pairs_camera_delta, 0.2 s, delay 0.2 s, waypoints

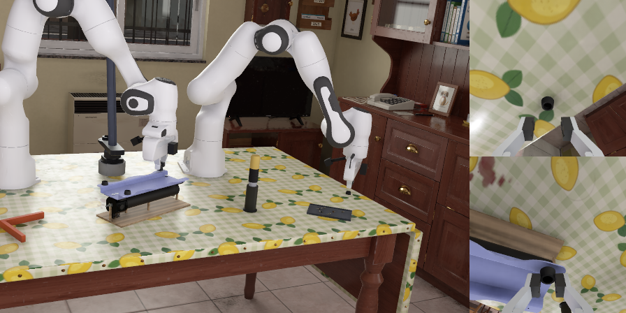R -248 27 1961, -9 96 27, 31 -23 92, 17. L 436 100 2226, -10 96 27, 32 -22 92, 32. Camera 699, 9 -96 -27

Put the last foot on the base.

R: position x=+0 y=+4 z=+1 rotation rx=+0.5 ry=+0.6 rz=-0.3 grip=-3 | L: position x=+0 y=+0 z=+0 rotation rx=+0.2 ry=-0.1 rz=+0.2
